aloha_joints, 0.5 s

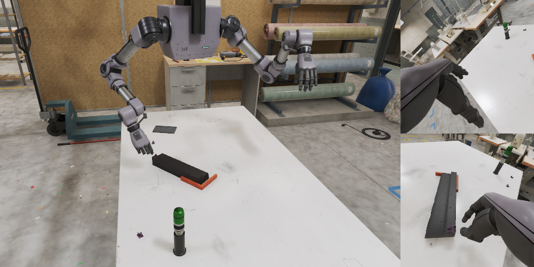R joints -49 30 119 35 -36 12, 187 -313 96, -15 32 -93, 99 3 -15, 3, tips 15 33 124, 22 60 126, 5 44 74, -11 40 66, -27 38 59. L joints 26 36 123 55 -103 0, 500 331 460, 0 0 -100, -87 50 0, 96, tips 15 12 123, 26 -105 124, 5 -106 125, -16 -106 122, -40 -102 103. Torso joints 605. Base. Camera 1400 -666 831, -79 42 -45, 46 89 2
[0.453, 0.629, 2.149, 0.958, -1.795, -0.004, 1.00, 0.015, 0.012, 0.123, 0.026, -0.105, 0.124, 0.005, -0.106, 0.125, -0.016, -0.106, 0.122, -0.040, -0.102, 0.103, -0.853, 0.518, 2.076, 0.606, -0.628, 0.206, 0.03, 0.015, 0.033, 0.124, 0.022, 0.060, 0.126, 0.005, 0.044, 0.074, -0.011, 0.040, 0.066, -0.027, 0.038, 0.059, 0.605, 0.000, 0.000, 0.000]

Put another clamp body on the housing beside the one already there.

[0.454, 0.628, 2.148, 0.958, -1.796, -0.004, 1.00, 0.015, 0.012, 0.123, 0.026, -0.105, 0.124, 0.005, -0.106, 0.125, -0.016, -0.106, 0.122, -0.040, -0.102, 0.103, -0.907, 0.581, 2.171, 0.641, -0.632, 0.017, 0.03, 0.015, 0.033, 0.124, 0.021, 0.059, 0.126, 0.005, 0.044, 0.073, -0.011, 0.040, 0.065, -0.027, 0.037, 0.058, 0.605, 0.000, 0.000, 0.000]
